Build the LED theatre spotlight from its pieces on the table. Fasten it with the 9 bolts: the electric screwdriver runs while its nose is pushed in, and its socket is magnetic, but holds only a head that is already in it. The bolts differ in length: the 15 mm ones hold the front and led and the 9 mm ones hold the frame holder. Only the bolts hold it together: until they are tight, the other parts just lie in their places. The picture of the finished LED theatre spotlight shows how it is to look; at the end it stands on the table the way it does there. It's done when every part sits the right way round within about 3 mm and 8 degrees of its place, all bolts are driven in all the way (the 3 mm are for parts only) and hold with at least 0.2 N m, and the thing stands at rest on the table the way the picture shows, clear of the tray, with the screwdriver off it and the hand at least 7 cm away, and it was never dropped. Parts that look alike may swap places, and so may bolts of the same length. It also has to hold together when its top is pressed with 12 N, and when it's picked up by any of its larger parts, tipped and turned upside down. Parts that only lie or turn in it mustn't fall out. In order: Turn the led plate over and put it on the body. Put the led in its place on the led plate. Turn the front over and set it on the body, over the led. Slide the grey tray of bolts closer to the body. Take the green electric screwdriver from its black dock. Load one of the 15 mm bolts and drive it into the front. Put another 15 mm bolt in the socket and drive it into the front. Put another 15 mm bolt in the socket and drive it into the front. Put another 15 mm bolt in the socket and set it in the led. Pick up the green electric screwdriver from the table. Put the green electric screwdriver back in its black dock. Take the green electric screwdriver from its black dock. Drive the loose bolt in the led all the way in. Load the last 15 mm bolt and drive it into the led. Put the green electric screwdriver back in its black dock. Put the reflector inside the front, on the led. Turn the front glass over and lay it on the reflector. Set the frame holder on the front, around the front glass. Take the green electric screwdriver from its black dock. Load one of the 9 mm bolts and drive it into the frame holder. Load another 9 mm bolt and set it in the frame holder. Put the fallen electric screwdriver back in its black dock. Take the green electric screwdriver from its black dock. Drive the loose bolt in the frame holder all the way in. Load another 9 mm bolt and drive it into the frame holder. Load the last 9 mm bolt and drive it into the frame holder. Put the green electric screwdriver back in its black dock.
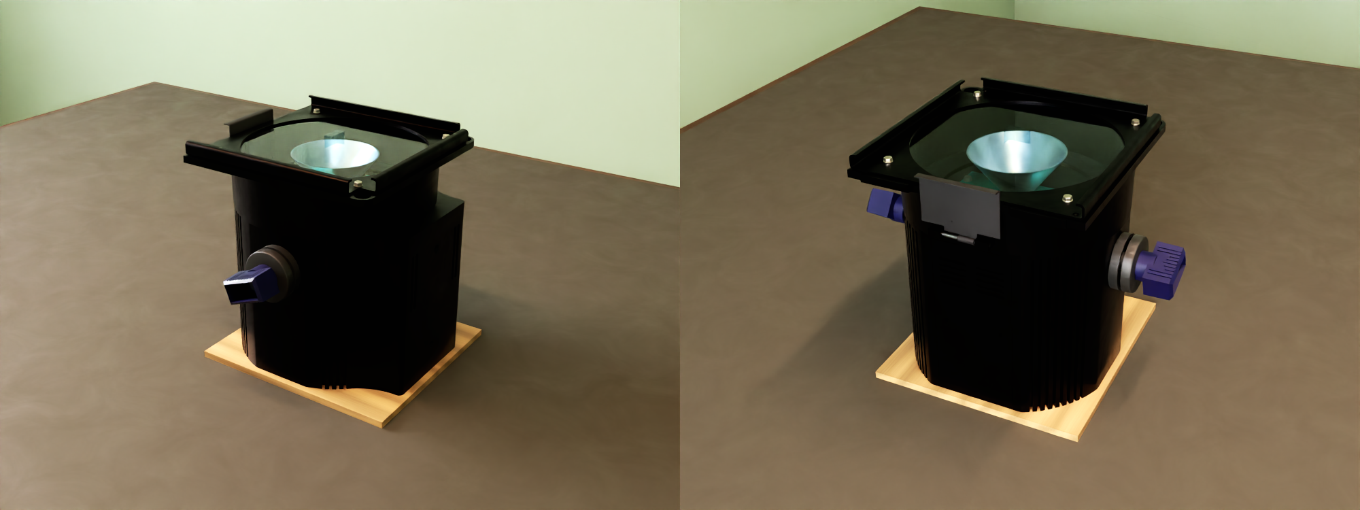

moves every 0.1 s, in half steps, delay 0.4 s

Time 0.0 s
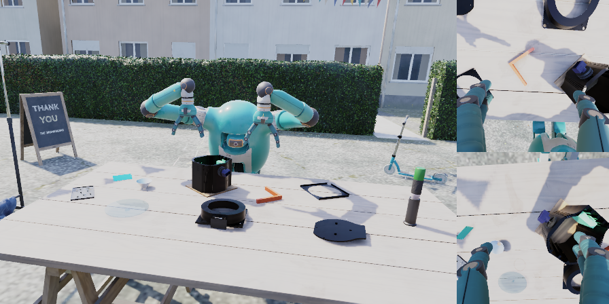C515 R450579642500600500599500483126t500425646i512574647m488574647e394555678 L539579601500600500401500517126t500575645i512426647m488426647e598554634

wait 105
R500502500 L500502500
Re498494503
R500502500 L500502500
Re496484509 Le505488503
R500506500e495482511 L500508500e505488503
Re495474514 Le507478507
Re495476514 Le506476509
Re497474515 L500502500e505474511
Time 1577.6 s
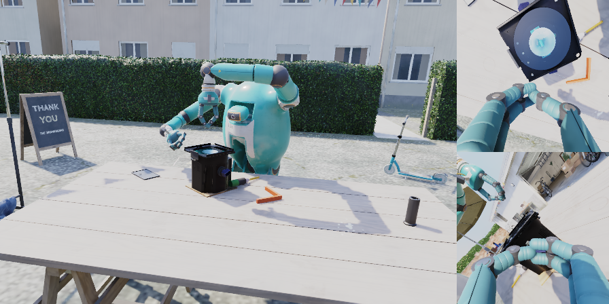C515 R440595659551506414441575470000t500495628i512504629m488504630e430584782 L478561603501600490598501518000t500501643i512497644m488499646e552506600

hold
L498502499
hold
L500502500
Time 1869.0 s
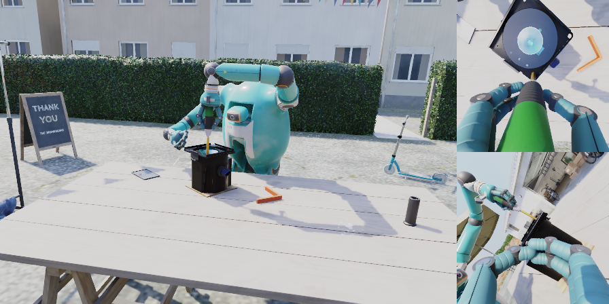C515 R444594660551496414453582469000t500496628i512502629m488504630e434591782 L479561599495600500597505476026t500522644i512478646m488479646e557506597

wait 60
L501502498
L501492498
L499472502e499484509
L496454509502500501500
L479450537505500503500i500516495
R502504501 L460476567509500504500
R506504492502500497500 L448490585511500505500e456492518
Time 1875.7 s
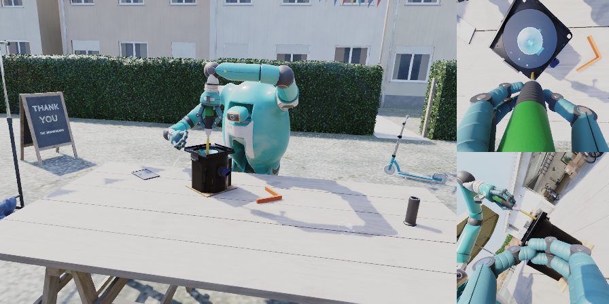C515 R444594660551496414453583469000t500496628i512502629m488504630e434590782 L479560599495600500597505476026t500522644i512478646m488479646e557506598

R511502481503500495500 L446494592511502505500
R518504471505500493500 L446494592512502504500
R522506462504500491500 L443494592514500505500
R518502467504500491500 L445496589513500506500e449500528
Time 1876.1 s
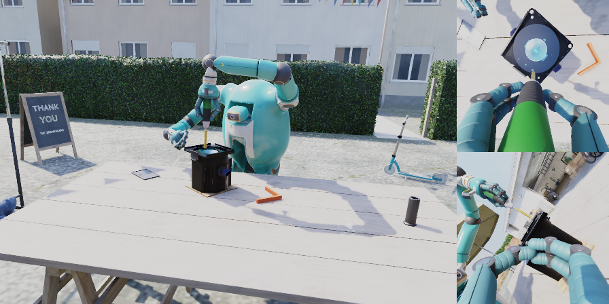C515 R444594660551496414453582469000t500496628i512502629m488504630e434590782 L475552607493600504597508477026t500522645i512478646m488479646e553503600

R512496476503500495500 L451496585513500506500
R508488489 L461494566509500504500
R506484495501500498500 L472494544506500502500
R504484498 L485494521503500502500
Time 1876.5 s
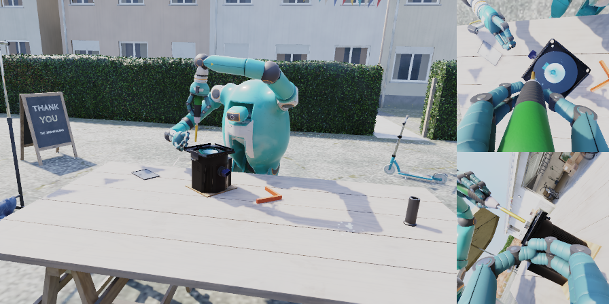C515 R446594655550496414456585471000t500496628i512502629m488504630e433592777 L464551624491599512596512477026t500522645i512478646m488479646e541502605

R502486497
hold
R501498498 L501500498
R500500500
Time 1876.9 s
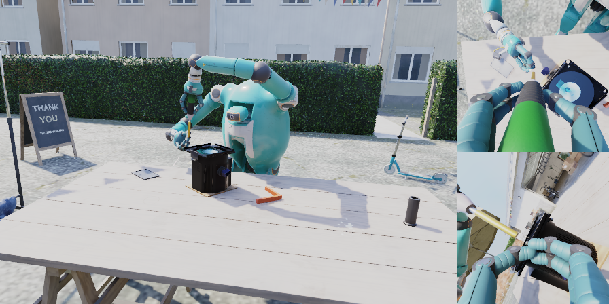C515 R449593650550496414459587472000t500496628i512502629m488504630e431591775 L454551641488597519596517478026t500522645i512478646m488479646e533503611

hold
hold
hold
hold
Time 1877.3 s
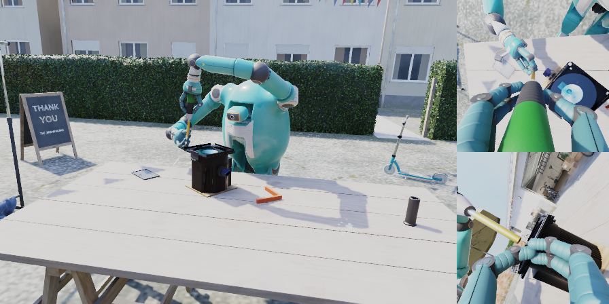C515 R449590650550496414460587472000t500496628i512502629m488504630e430590774 L453550643487597520596518478026t500522645i512478646m488479646e532503611

hold
hold
hold
hold
hold
hold
hold
hold
hold
hold
hold
hold
hold
hold
hold
hold
hold
hold
hold
hold
hold
hold
hold
hold
hold
hold
hold
Li500517494
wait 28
R498500503
R484502523503500502500
R469506542509500504500
R451522539529500508500e471448531
R440542524548500512500 Le502494501
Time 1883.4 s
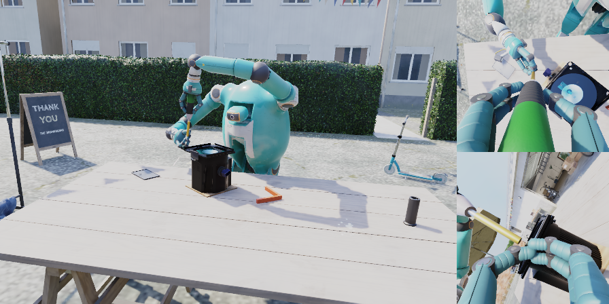C515 R449590650550496414460587472000t500496628i512502629m488504630e430590774 L453550643487597520596518478026t500522645i512478646m488479646e532503611

R433550512559502517500
R432550506562504519500
R431552508564508520500
R431550508563510522500
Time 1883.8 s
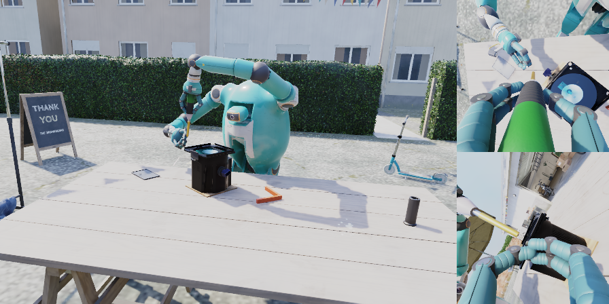C515 R443593656551506414457588482000t500496628i512502629m488504630e428584780 L453550643487597520596518478026t500522645i512478646m488479646e532503611

R433548509563512522500
R433550509563512522500
R434554508562514523500
R435556506561516525500
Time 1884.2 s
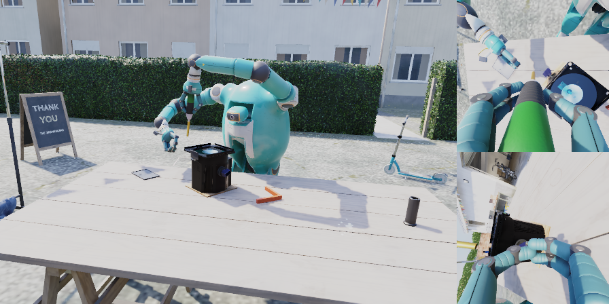C515 R429605659545550426446581522000t500496628i512502629m488504630e413560774 L453550643487597520596518478026t500522645i512478646m488479646e532502611

R436558504559516527500
R438560501558516528500
R448558501549514527500
R460556499538510522500
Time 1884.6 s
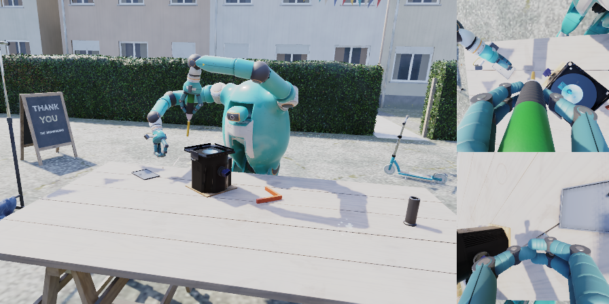C515 R415616661530581450439557555000t500496628i512502629m488504630e408549760 L453550643487597520596518478026t500522645i512478646m488479646e532502611

R478554500522506513500
R496552499
R502542501
R503530500
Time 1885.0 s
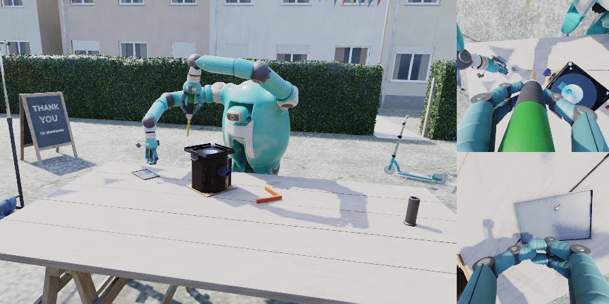C515 R399630663506599490440511580000t500496628i512502629m488504630e407551739 L453550643487597520596518478026t500522645i512478646m488479646e532502611

R503518500
R503510500
R501504498
hold
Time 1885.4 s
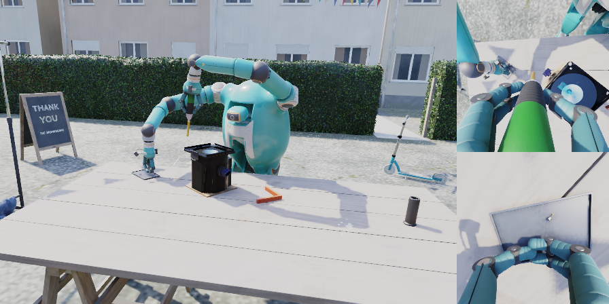C515 R396641663500600501442500582000t500496628i512502629m488504630e410556732 L453550643487597520596518478026t500522645i512478646m488479646e532502611

hold
hold
hold
hold
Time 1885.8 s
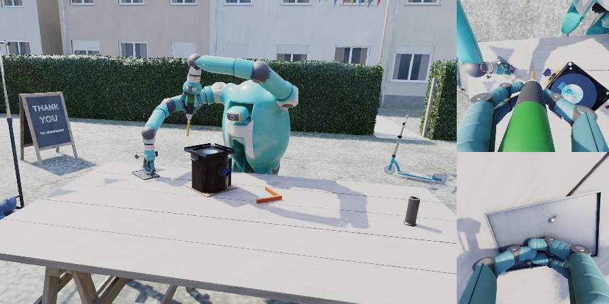C515 R396644663500600500442500582000t500496628i512502629m488504630e410558731 L453550643487597520596518478026t500522645i512478646m488479646e532502611

hold
hold
hold
hold
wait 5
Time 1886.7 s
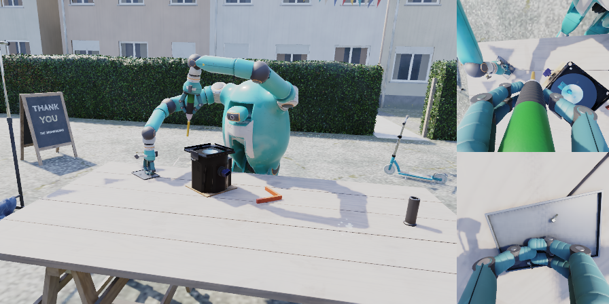C515 R396644663500600500442500582000t500496628i512502629m488504630e410558731 L453550643487597520596518478026t500522645i512478646m488479646e532502611

hold
hold
Rm500498499
hold
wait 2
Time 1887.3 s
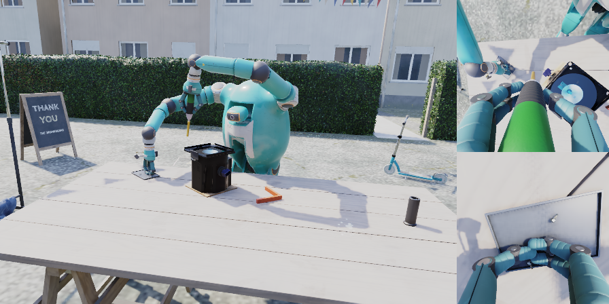C515 R396644663500600500442500582000t500496628i512502629m488504630e410558731 L453550643487597520596518478026t500522645i512478646m488479646e532502611

hold
hold
hold
hold
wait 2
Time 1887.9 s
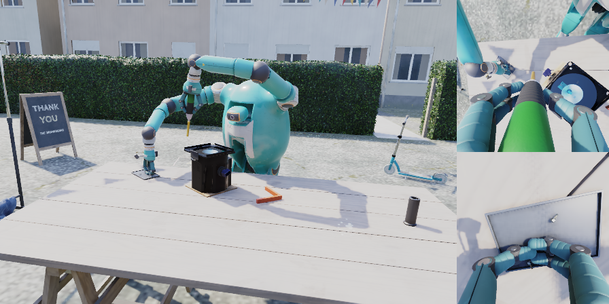C515 R396644663500600500442500582000t500496628i512502629m488504630e410558731 L453550643487597520596518478026t500522645i512478646m488479646e532502611

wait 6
Rt500499500i500502500m500500499
Rt500495501i500506501m500504500
Rt500493501i500508501m500506500
Rt500494501i500507501m500506501
Rt500496501
Rt500497501
